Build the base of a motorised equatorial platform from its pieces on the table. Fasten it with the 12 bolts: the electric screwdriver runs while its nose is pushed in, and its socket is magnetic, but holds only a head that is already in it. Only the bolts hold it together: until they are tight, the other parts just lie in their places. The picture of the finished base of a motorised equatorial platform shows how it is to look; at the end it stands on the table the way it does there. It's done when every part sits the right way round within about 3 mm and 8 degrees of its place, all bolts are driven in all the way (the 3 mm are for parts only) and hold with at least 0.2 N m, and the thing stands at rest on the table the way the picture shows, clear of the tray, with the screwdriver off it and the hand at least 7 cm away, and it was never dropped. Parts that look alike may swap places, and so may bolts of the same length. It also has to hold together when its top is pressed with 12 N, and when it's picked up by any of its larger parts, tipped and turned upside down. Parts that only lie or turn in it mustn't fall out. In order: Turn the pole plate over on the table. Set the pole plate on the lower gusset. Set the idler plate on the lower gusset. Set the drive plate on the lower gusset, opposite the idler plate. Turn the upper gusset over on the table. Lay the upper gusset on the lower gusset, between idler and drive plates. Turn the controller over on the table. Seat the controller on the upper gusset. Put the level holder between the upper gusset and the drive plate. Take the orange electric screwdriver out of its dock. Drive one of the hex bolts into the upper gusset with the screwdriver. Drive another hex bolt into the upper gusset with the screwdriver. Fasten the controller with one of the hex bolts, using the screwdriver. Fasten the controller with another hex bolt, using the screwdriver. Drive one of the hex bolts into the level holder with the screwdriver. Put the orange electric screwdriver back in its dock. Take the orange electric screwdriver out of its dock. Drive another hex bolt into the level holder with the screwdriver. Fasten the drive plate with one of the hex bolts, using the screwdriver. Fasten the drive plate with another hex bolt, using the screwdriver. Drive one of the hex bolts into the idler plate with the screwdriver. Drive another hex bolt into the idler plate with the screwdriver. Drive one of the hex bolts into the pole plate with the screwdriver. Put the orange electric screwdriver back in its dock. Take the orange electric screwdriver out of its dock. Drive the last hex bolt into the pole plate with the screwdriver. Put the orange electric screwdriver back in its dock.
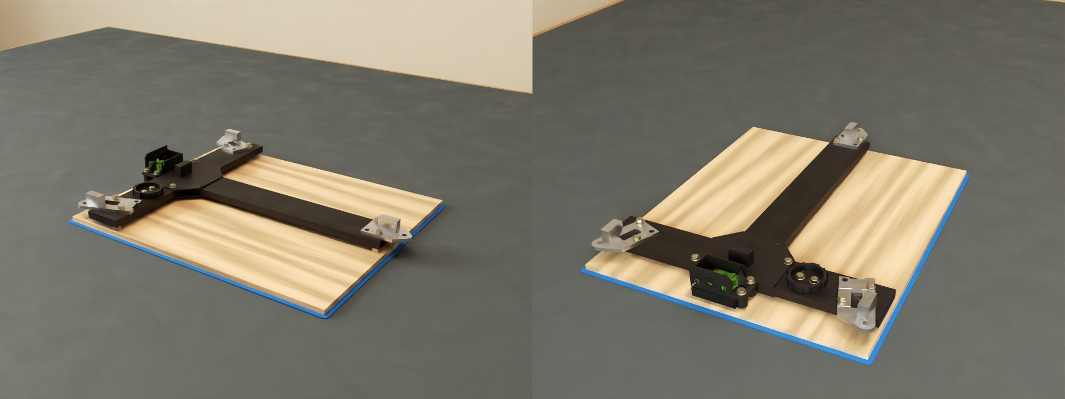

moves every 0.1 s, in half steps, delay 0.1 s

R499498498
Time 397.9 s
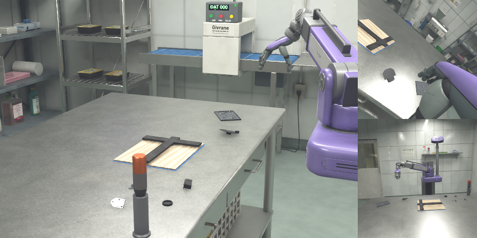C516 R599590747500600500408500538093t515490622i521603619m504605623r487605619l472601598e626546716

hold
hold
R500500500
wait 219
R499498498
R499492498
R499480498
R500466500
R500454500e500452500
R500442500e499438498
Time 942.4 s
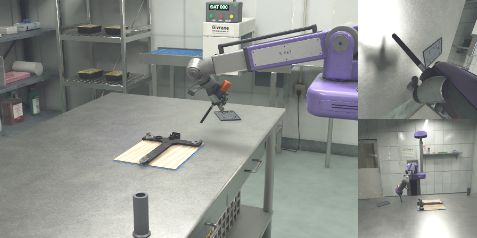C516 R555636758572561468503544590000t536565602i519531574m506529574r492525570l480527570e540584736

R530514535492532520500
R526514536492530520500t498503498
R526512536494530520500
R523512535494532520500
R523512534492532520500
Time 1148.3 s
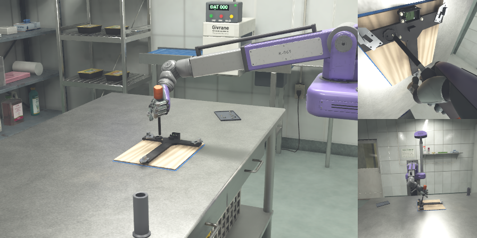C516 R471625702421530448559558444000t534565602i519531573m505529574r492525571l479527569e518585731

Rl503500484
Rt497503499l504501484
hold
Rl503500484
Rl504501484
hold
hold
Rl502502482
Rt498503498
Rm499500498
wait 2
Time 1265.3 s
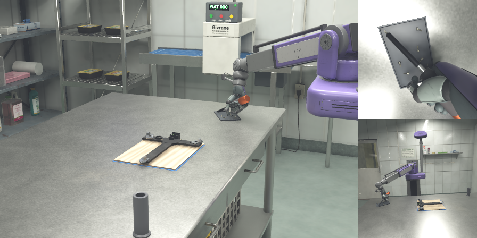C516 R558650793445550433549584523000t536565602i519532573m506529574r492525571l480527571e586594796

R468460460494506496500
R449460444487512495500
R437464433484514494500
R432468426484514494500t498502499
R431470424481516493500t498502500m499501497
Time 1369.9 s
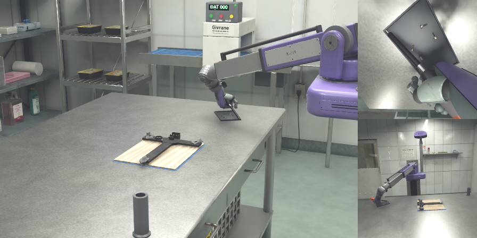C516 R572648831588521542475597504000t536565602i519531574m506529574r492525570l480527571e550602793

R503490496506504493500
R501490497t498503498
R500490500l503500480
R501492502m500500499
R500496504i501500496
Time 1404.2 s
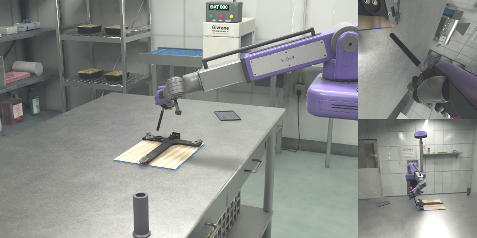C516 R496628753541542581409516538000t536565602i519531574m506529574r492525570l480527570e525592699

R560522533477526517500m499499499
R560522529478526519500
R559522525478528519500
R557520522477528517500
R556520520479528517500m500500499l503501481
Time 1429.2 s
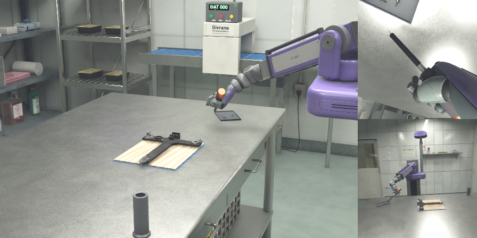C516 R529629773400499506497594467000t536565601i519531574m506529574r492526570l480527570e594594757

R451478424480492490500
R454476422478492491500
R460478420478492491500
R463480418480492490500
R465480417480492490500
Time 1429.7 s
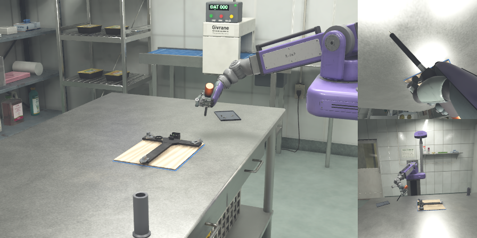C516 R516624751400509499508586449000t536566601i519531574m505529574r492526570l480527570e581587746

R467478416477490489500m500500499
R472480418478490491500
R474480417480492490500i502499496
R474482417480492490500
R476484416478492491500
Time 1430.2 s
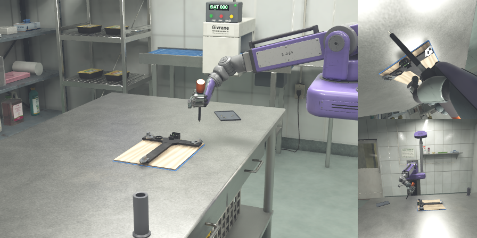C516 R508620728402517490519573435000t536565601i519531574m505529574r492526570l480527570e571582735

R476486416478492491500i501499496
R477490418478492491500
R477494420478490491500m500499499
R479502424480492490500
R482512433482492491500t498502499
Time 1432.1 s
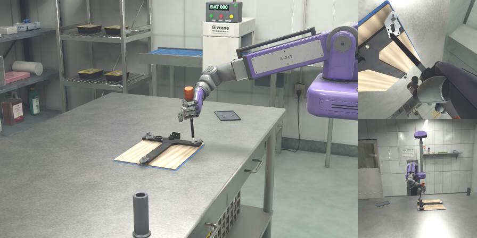C516 R499624697406525475534550420000t536565602i519532573m505529574r491526570l480527570e557587718

Rt498504498
Rm500500499
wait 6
Rm500499499
hold
hold
hold
hold
Rl503500483
Rm500500498
Rt498503498
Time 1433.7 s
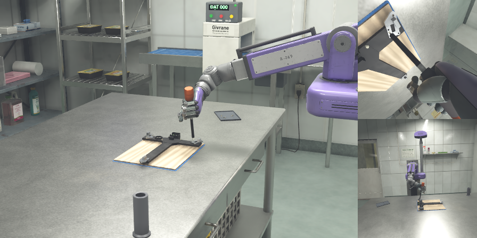C516 R499624697406525475534550420000t536565602i519532573m506528574r492526570l480527570e557587718

hold
hold
hold
Rm500501499
hold
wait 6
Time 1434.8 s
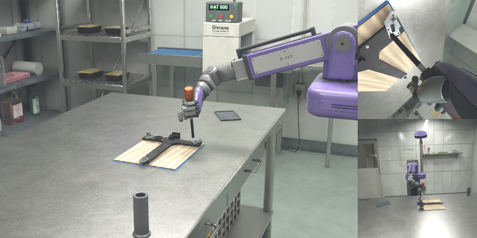C516 R499624697406525475534550420000t536565602i519532574m505529574r492526570l480527570e557587718

hold
Rm500500499
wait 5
Rm500499498
hold
R503498501
R505502502t498502499m500500499
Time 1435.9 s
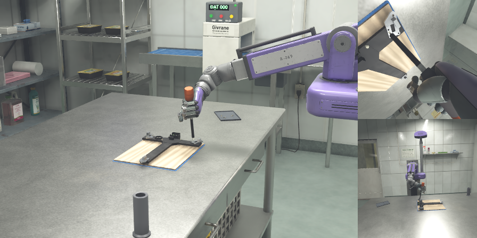C516 R499624697406525475534550420000t536565602i519532573m505528574r492526570l480527570e557587718

R505504502
R504504503
R503502501
R502500499
R503500496
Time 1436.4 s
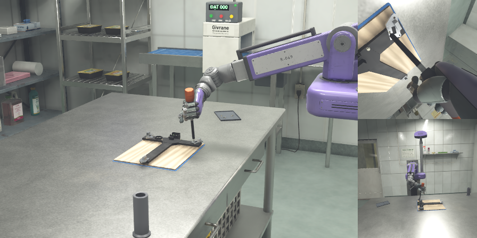C516 R499625697406525476534550420000t536565602i519532573m505528574r492526570l480527570e558588719

R502500495
R504498503496500500500
R506492513488500503500
R509490520481500507500
R512490525477500508500m500501499
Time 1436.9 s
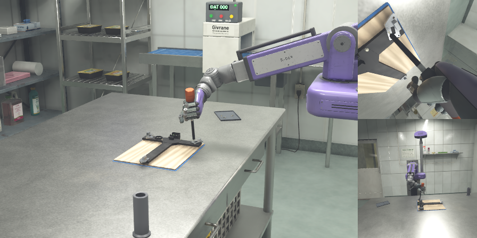C516 R500625697406523475534547419000t536565602i519532573m505529574r492526570l480527570e558589720

R511490528477500508500t499503498i502499496
R510490526479500508500
R507494519486500504500
hold
Ri501499496l503501484
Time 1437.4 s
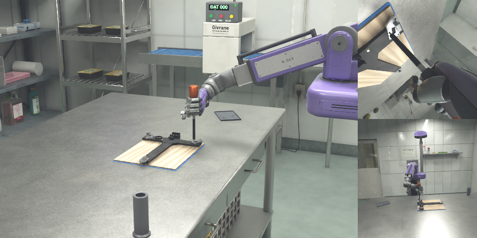C516 R502623703405511471531534411000t537565601i520531574m505529574r492526570l480527570e561595729

hold
Ri500499496m500500499
hold
hold
hold
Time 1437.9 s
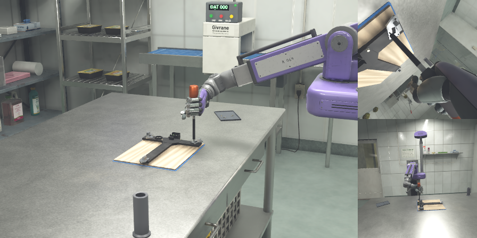C516 R502623704405511471531534411000t537565601i519532574m505529574r492526570l480527570e561595729

hold
hold
Rt498503499l503500483
Rm500499498
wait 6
Rm500500499r499503484
hold
hold
Rt497503498
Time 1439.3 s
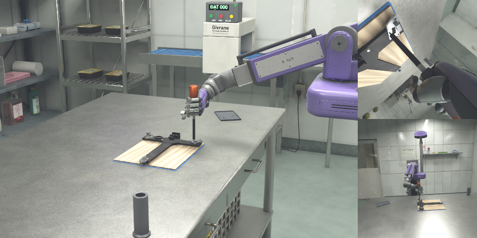C516 R502623704405511471531534411000t536565601i519532574m505529574r491526570l480527570e561595729

hold
hold
Ri500498496
Rt498503499m500501499r500503484
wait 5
Ri501499495
hold
Rm501500499
hold
hold
Rl502500483
hold
Rm499499498
Ri502499496
Rl503500482
hold
Rm500500499
hold
Rt498503498
R503498501l503500482
R503500501i501499495
R501502502
R498502501t499503499
R499500498
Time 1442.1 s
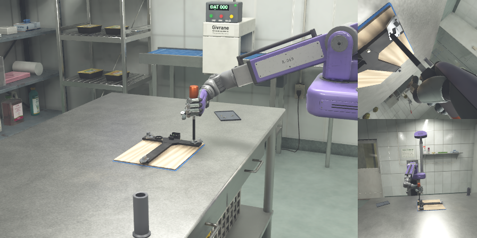C516 R502623704405511471531534411000t536565601i519531574m505529574r492526570l480527570e561596729

R500500496
R503498496i500499496
R506498499l504500482
R505498502
R506498504
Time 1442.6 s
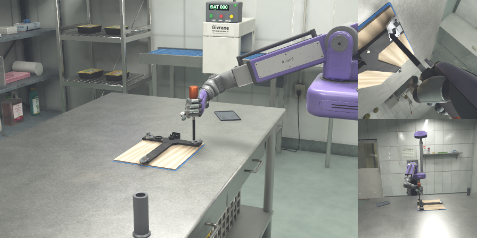C516 R502624703405511471531534411000t537565602i519531573m505529574r492526570l480527570e561595728

R505500506m501501499
R501500506l503500482
R498500505
R497500504
R498500501t498503498
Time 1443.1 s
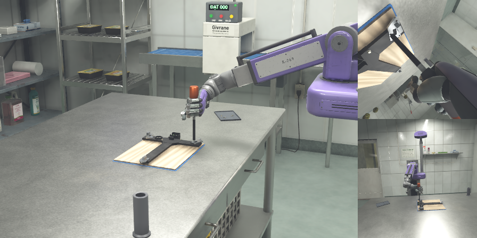C516 R502624704405511471531534411000t537565602i519531574m506529574r492526570l479527570e561596729

R499500498
R501502497m500500498
R502502499
R503504501
R503504501m499500499
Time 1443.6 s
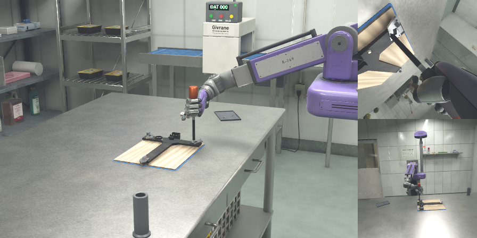C516 R501624704405512472531534411000t536566601i519531574m506529574r492526570l479527570e560596729

R502504499t498503499
R502504499
Ri501499496l504500483
hold
hold
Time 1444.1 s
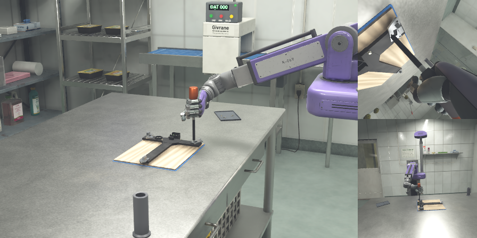C516 R502625703405512471531534411000t536565602i519531574m505529574r492526570l479527570e560596729

R501504502l504501483
Rt497503498
Rm501499498
Rl503500483
Rl502502481
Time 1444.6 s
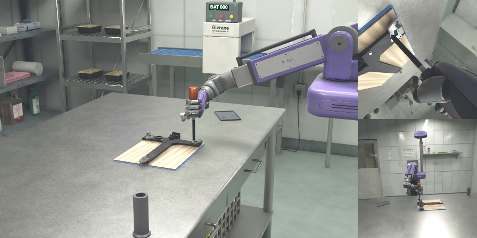C516 R501625703405512472531534411000t535566602i519532574m505529574r492526570l480527570e560596729

R502504499
hold
Rt498502499
Ri502499495m500500499
Rl503501481
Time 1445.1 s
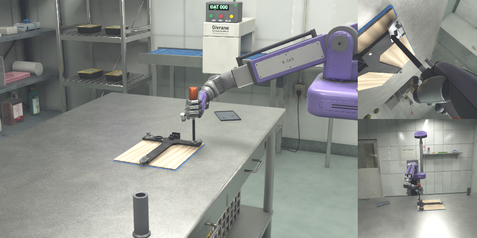C516 R501625703405512472531534411000t535565602i519531574m506528574r491526570l479527570e560596729

Rt499503498
hold
R503502501
R503504501
Ri501499495r501504484
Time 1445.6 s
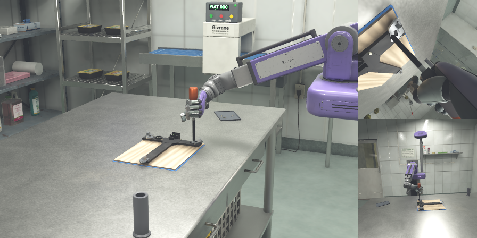C516 R502625703405512472531534411000t536565601i519531574m506529574r491526570l479527570e560596729

hold
Rm500501499
hold
R504504503l503501480
hold
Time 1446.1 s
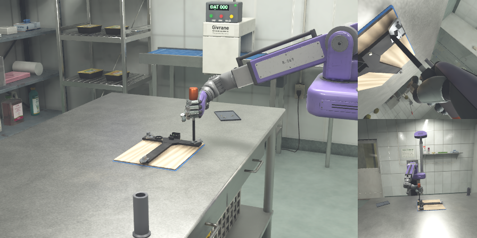C516 R502625703405512471531534411000t536565601i519531574m506529574r492526570l479527570e560597729

Rt498503499i500499495
hold
Rr500503484
hold
Rm499500498
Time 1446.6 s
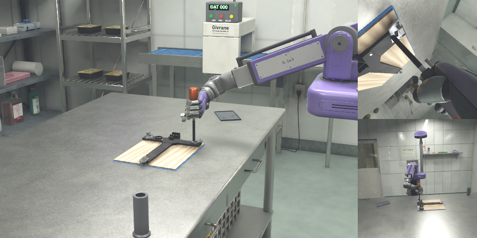C516 R502625704405512472531534411000t536565602i519531574m506529574r492526570l479527570e560597729

R503504501
Rm500499498
R505504502i501499495
hold
R503504501
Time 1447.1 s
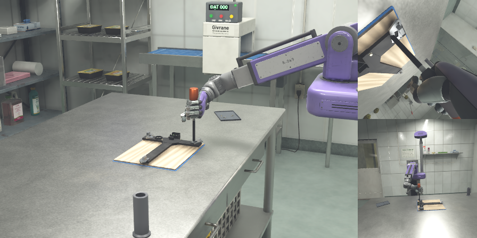C516 R502626704405512472531534411000t536565602i519532574m505529574r492526570l479527569e561597729

Rl503501479
hold
hold
hold
hold
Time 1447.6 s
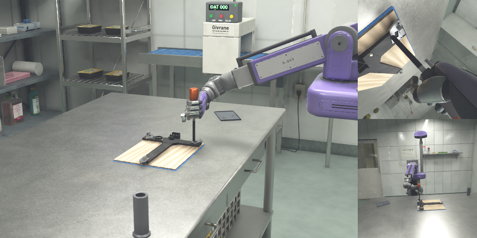C516 R502626704405512471531534411000t536565602i519531574m505529574r492526570l479527569e560597729

Rl504501479
hold
hold
Rm501500498
Rl505500480
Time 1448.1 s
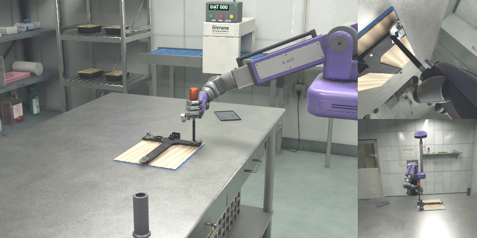C516 R502626704405512471531534411000t536565602i519532574m505529574r492526570l479527569e560597729

Ri502499495
hold
Rm500501498l504501480
R503504501i501499495
hold
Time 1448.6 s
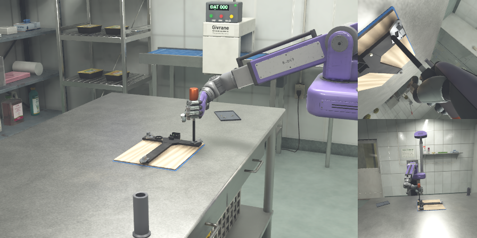C516 R502626704405512471531534411000t536565602i519531574m506529574r492526570l480527569e560597729

hold
Rl503501481
hold
Rm499500498
hold
hold
hold
hold
Ri500499495
Rm501500499
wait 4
Rt498502499l503501482
hold
Ri501499495
Rm500499498
Rl504501482
hold
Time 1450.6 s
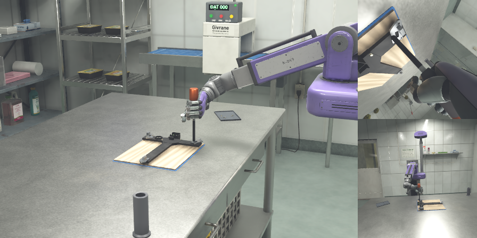C516 R502626704405512471531534411000t536565602i519532574m506529574r492526570l479527570e560597729

hold
hold
hold
Rm500500498
hold
hold
hold
hold
Rm500501499
Rt498502498l503501483
hold
Ri502499494
hold
hold
Rt498502500
hold
hold
hold
Ri501499494m499500498
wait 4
R503498501m501500498
R504490503
R507486506
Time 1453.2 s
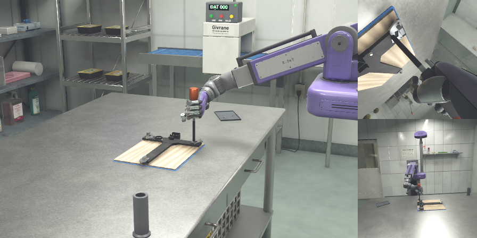C516 R502625704405512471531534411000t536565602i519531574m505529574r492526570l479527570e560597729

R511484510501498502500i500499494
R517484516506490499500m500499498
R524488522515482499500
R529494524520478499500
R537498527522474500500
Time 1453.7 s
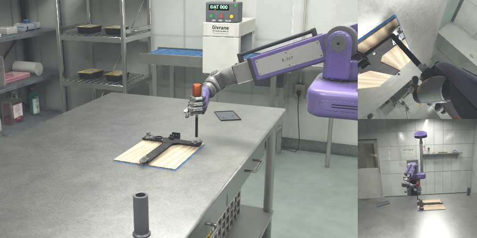C516 R506622707408512464538540417000t536565602i519532573m506528574r492526570l480527570e561593733

R542502529523470502500m500500498
R545506530524470504500
R547508533522470505500
R550508536523470507500i501498495r499503483
R553508537523470507500
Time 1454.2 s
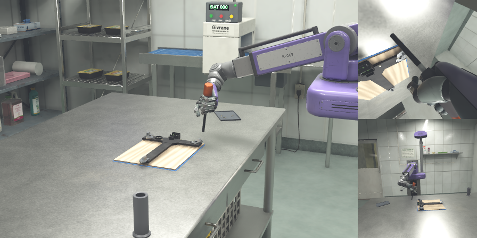C516 R518624715419518444555558439000t536565602i519532573m506528574r492526570l480527570e563589741

R557510537522470509500
R559512541522470509500t499503499
R558514543522470509500
R559514545521470512500
R561514549519470513500m500501499
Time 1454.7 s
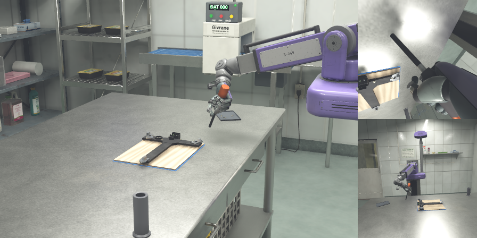C516 R534628725434522428560573468000t536565602i519531573m506528574r492526570l480527570e568587750

R562514552519470513500i501499495
R564516556518470516500t498503498
R563518559518470516500
R566518564517470516500
R568516568517470516500
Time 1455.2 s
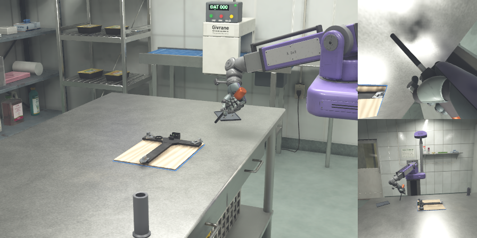C516 R551633740451525416553585495000t536565602i519531573m506529574r492526570l480527570e577588760

R566518568516470519500
R561520568514470520500
R560522571514470520500m499500499
R560522575511470519500r500503483
R560524580509470520500
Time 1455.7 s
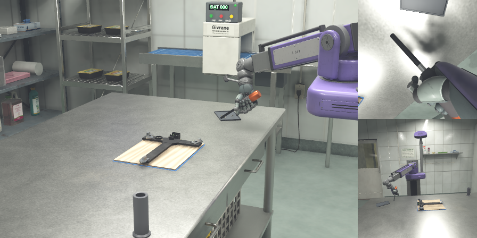C516 R568639758470527409534593517000t536565602i519531573m505529574r492526570l479527570e588590775

R557526583510470522500
R555526582508470523500m500499498
R549526579508472521500
R539524568506476517500
R529522551505484511500t498502499m501500499l504501483
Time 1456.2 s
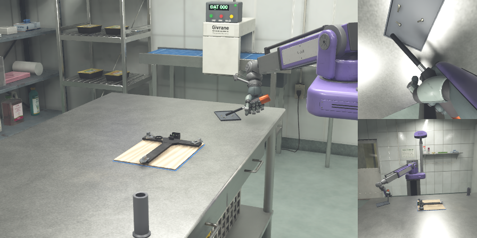C516 R583646780488528405508596527000t536565602i519531573m505529574r492526570l480527570e598597795

R517522532
R510516515503498501500
hold
Rl503501483
hold
